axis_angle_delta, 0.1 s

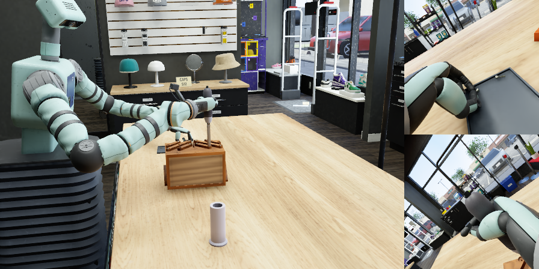R 598 -188 300, 28 96 3, 96 -28 -1, 0, tips 11 47 97, 18 25 96, 5 35 64. L 561 218 1, 13 -34 -93, -99 -2 -13, 0, tips 15 -33 90, 16 -44 91, 5 -36 58. Base. Camera 355 -1507 543, 16 95 -27, 99 -17 -3

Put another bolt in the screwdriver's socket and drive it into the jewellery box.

right position: 0.1 0.0 -0.4; rotation: 0.98 0.10 -0.15 0.6; thumb: 0.7 1.1 -0.6; index: 0.2 -0.7 -0.5; middle: 0.0 0.0 -0.3
left position: 0.0 -0.1 -0.1; thumb: 0.0 -0.1 0.0; index: 0.1 0.2 0.0; middle: 0.0 0.0 0.0
base: 0.0 0.0 0.0
